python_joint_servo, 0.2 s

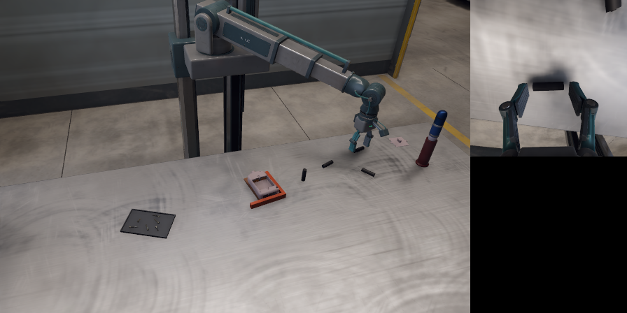R joints -43 78 132 115 0 -78 -151, 559 463 25, 0 0 -100, 24 -97 0, 63. Torso joints 670. Base. Camera 1572 -325 888, -76 21 -62, 26 97 1
arm.servo_j([-0.742, 1.360, 0.132, 0.115, -0.005, -1.360, -2.642])
arm.gripper.move(0.063)
torso.move(0.670)
base.move(0.000, 0.000, 0.000)

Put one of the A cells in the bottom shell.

arm.servo_j([-0.741, 1.359, 0.131, 0.114, -0.001, -1.352, -2.645])
arm.gripper.move(0.053)
